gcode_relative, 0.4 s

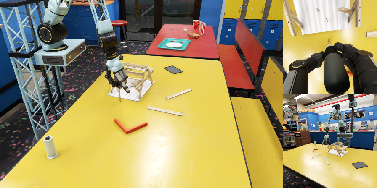R 511 -194 136, 8 7 -99, 90 -42 4, 23, tips 0 -20 175, 30 19 177, 0 26 178, -30 108 171. Base. Camera 826 -1326 729, -12 86 -49, 99 14 -1

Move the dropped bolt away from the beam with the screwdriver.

G91 G1 X-8.2 Y-6.2 Z0.1 A0.0 B0.0 C0.0 S7.9
